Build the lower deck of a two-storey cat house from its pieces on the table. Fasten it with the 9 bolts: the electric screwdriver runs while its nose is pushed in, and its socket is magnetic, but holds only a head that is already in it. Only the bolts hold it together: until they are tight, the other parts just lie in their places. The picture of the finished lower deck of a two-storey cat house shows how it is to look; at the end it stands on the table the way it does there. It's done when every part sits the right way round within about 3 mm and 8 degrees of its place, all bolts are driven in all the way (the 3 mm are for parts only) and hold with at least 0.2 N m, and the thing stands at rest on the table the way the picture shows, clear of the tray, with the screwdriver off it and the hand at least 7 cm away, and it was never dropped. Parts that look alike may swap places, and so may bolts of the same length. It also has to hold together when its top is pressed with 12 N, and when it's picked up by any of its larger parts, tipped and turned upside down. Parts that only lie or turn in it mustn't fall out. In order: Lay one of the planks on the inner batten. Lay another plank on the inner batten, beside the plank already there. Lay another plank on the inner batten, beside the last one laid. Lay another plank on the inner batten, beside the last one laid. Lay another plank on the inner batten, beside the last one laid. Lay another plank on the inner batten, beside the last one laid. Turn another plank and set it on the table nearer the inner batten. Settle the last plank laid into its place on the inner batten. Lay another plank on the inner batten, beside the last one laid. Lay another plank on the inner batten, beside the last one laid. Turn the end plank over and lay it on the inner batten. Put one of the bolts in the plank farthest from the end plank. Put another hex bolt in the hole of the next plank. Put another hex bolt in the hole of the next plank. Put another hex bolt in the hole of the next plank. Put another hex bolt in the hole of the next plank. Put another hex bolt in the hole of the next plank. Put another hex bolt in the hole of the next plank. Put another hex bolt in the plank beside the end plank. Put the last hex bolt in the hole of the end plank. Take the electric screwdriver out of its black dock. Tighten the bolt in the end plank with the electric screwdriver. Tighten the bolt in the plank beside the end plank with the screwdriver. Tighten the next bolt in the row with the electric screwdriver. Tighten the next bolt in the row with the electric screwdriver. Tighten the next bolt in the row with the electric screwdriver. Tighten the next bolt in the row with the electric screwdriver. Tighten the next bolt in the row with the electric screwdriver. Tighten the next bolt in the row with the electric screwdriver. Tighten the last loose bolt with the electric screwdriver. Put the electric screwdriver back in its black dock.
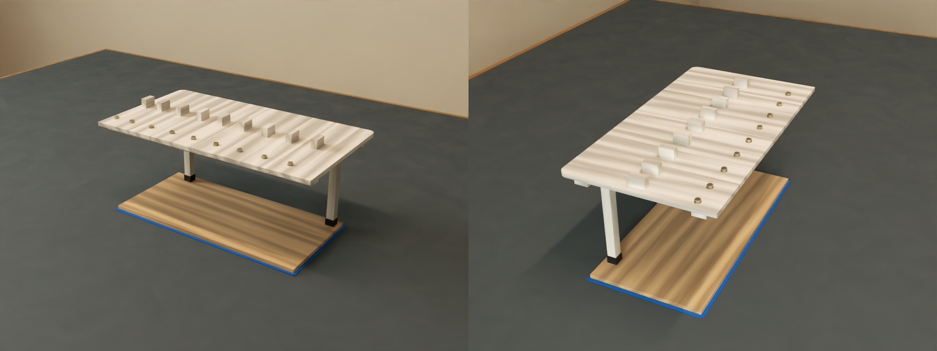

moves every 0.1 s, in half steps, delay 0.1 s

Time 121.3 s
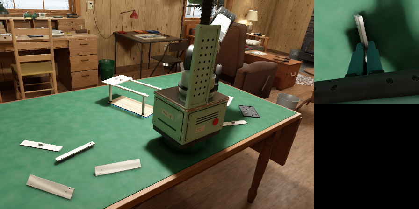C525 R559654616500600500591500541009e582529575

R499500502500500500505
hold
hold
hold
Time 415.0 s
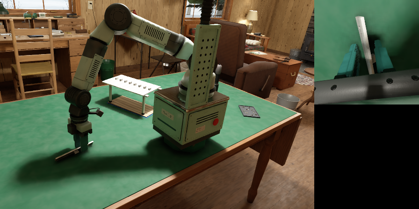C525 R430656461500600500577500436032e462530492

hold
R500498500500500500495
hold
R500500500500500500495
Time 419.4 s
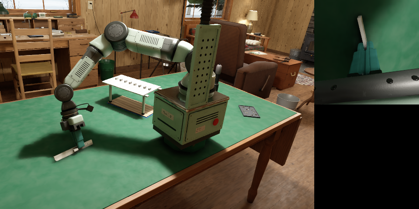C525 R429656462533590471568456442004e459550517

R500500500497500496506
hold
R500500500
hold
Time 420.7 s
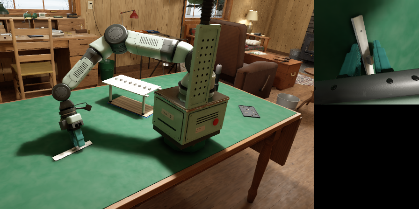C525 R428655462536588469567453443030e459553519

R496496503502500501512
R498488499506500506500
R497482494509500512500
R492482489516500520500
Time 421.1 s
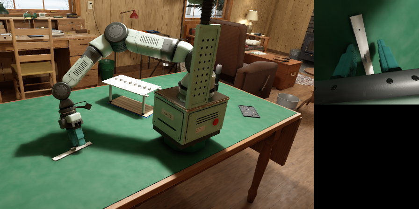C525 R428654462533590472568457441042e459551518

R490486485522500526500
R489490483524500527500
R488492484524500527500
R488486484524500527500e513446427
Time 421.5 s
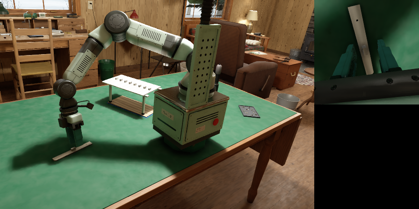C525 R426651459516598487574479436042e460539509

R491482488521500525500
R494482494514500517500
R497484496
hold
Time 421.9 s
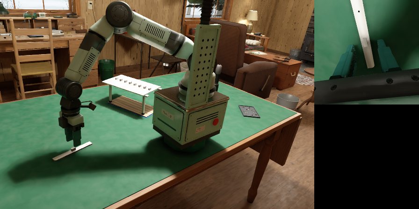C525 R424647457501600499576499435042e463528495

R500498500502500501500
hold
R500500500500500500500
hold
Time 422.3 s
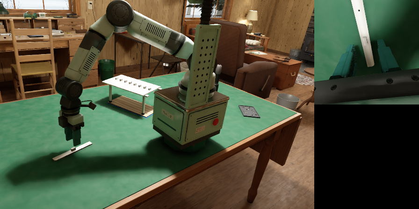C525 R424647457500600500576500435042e463527494

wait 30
R500502500500500500480
R501512503
R502526505
R503536506
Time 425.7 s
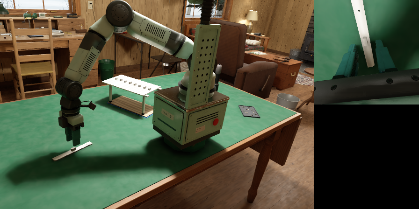C525 R424648457500600500576500435028e463528494

R502542508
R501534507
R500520504
R500508500
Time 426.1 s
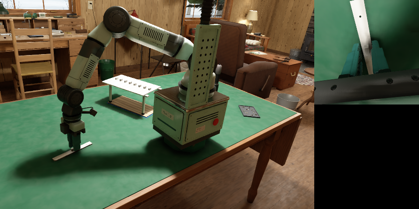C525 R424656459500600500576500435022e461533494

hold
hold
R500500500500500500478
hold
hold
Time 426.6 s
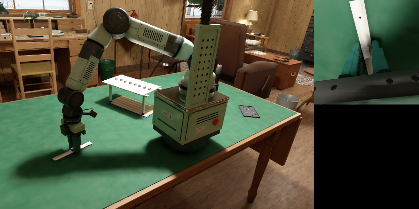C525 R424657459500600500576500435022e461534493

hold
hold
hold
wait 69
R500494500
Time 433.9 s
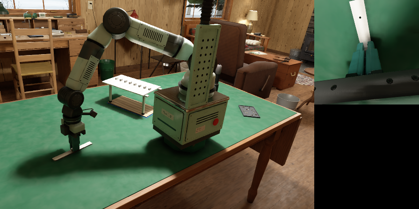C525 R424657459500600500576500435007e461534493

R499480502
R504464509
R516448520
R529440539500498500500
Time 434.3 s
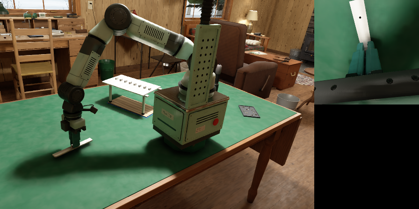C525 R425651460500600500576500435007e462530495

R542440560
R555448571
R561452577501496498500
R561458577
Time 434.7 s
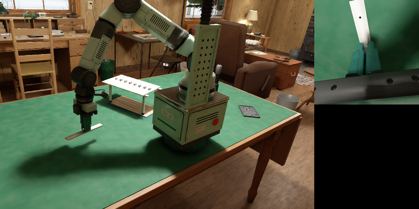C525 R435639473500600500577500436007e470515503

R563462580501496498500
R566464580
R564464579500496500500
R562464578
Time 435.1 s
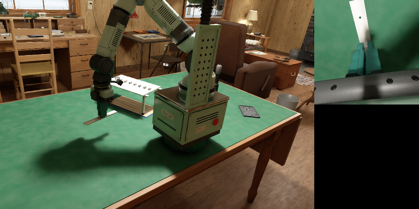C525 R449631490500600500579500438007e481503513

R564464579500496500500e565460556
R563466576499496497500
R564468579499496497500
R565466581
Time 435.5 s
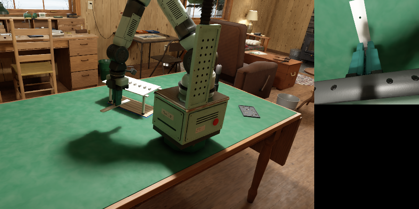C525 R462623507500600499581499441007e495494525

R562466582500498500500
R560466581500496500500
R562464578500496500500
R566466580
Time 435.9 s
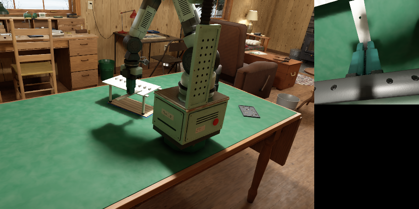C525 R474616523500600499582499442007e513487533

R565472581501496498500
R566480584
R568492580500498500500
R570508575500498500500
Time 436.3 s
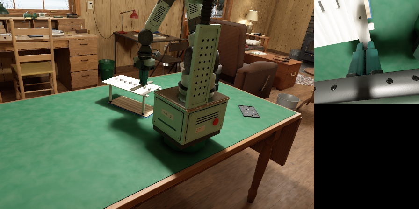C525 R490610542500600499583499445007e531482536

R566526566
R557540554
R537546532
R519542515
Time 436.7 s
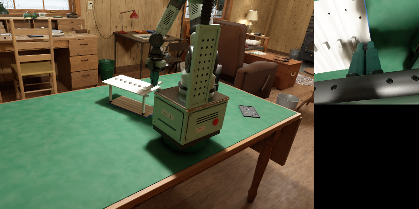C525 R503616555500600499584499445007e539485543

R506528506
R502518501
R500512500
hold
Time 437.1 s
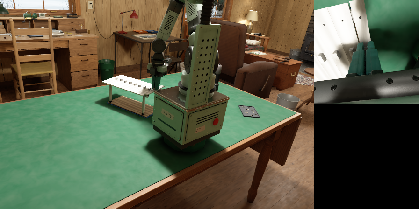C525 R505622556500600499584499445007e535488548

R500502500
hold
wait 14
R497504501
R494506503
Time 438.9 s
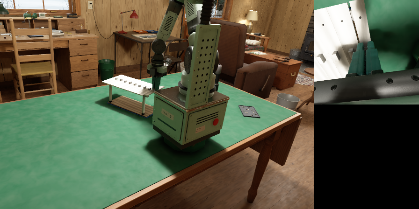C525 R505623556500600499584499445007e534489548

R495506504
R497504501502498501500
hold
R498502499
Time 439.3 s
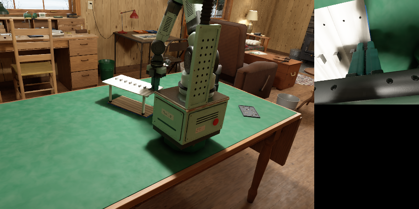C525 R504624557500600500584500446007e533489549

R500504500
hold
R501504498
R500504500
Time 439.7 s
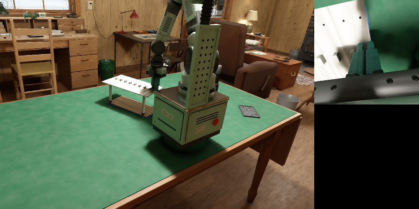C525 R504624557500600500584500446007e532490549

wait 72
R500504500500500500514
R500504500500500500512
hold
hold
R500500500
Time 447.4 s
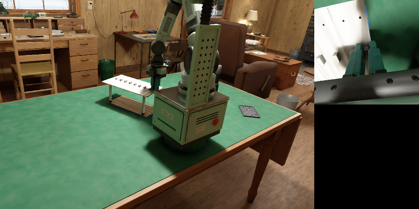C525 R504625557500600500584500446019e532490549

R500486500
R504472502500500500540
R517458511500500500540
R533448523500502500540
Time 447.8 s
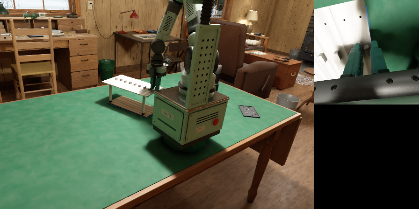C525 R504622557500600500584500446019e534488548

R557456534500508500540
R580468542498518499527
R595484543498536499500
R602496538500550500500
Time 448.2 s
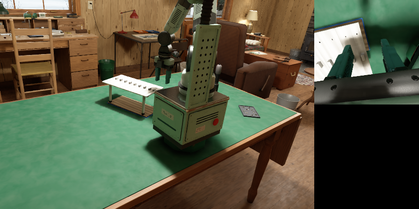C525 R513613562500600500582500442054e550483542

R603502532500558500500
R606504527501562498500
R603506520501562498500
R606508515501564498500
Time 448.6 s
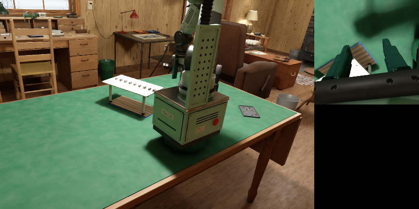C525 R538613571500600499550499413060e560483538

R608510511500564500500
R605510508500562500500
R606510506501562498500
R609510505501562498500
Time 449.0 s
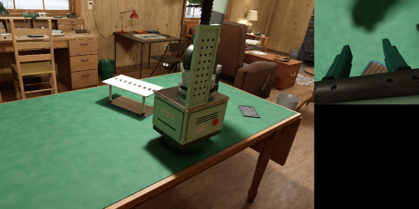C525 R560615573499600499505499400060e569484537

R608508507500562500500
R608508507500562500500
R605508505499560497500
R607506504499562497500
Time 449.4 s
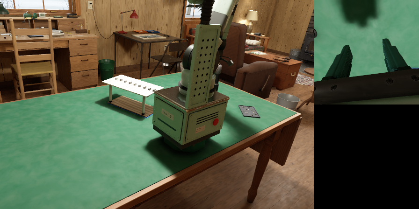C525 R584617575499600500458500409060e579487536

R607506504500562500500
R606508501500562500500
R607510500500562500500e548528499
R609512501501562498500
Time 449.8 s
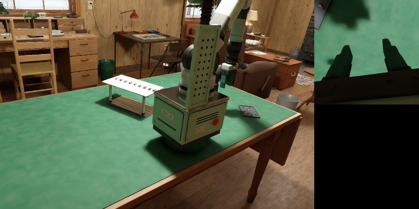C525 R607618576499600500422499437060e588491536

R606516501501562498500
R605520500500560500500
R602530501500552500500
R589540503501540498500
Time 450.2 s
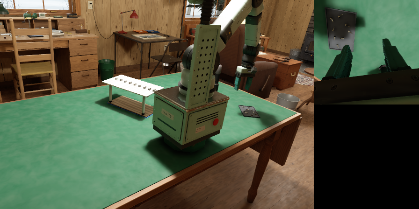C525 R628621576499600500403499474060e599499538

R573548504501524498500
R550550505500510500500
R526542503
R511528501501500498500
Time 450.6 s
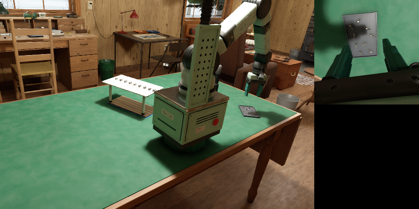C525 R645630577499600500400499499060e608510541

R502514501
hold
hold
hold
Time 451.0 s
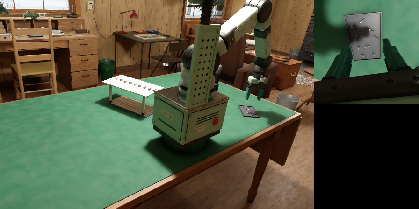C525 R647635577500600500400500500060e610513542

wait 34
R500500500498500499468
R506504497497494496500
R514506492495486493500
R518510487487472486500
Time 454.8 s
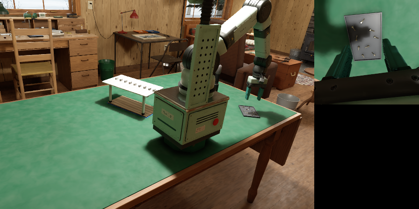C525 R648635577501600499400501498058e609513543

R521512486478460481500
R522514485475452479500
R523516483470450479500
R522518485468450480500
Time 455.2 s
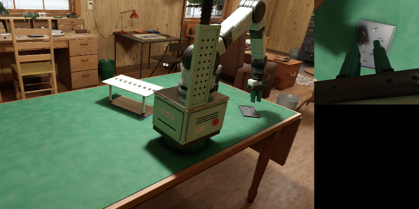C525 R652638574515598488405511470028e605515550

R518518487467450482500
R516518488463452484500
R515520490462456486500
R510522494467464489500
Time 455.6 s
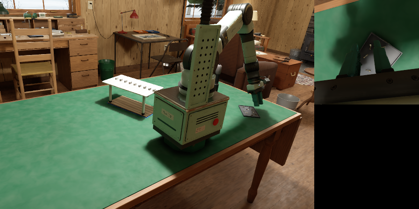C525 R657642571534590474424510435028e597522563

R505524498474476493500
R503522499484486496500
R501516498
R500510500
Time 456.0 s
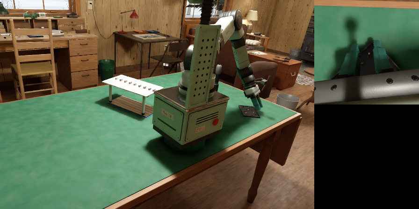C525 R658647570545582465439500421028e591531571

hold
hold
hold
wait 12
R500506500500498500484
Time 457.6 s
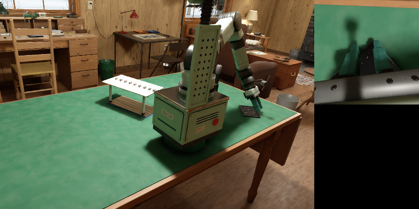C525 R658648570546582465439500421028e591532572

R500514500500496500500
R497520501500496500500
R499522502500496500500
R500520500
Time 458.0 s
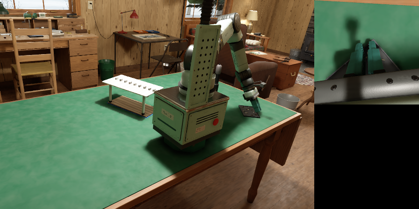C525 R658651570546582466441500419012e590534573

R501514498
R500508500
R500504500
hold
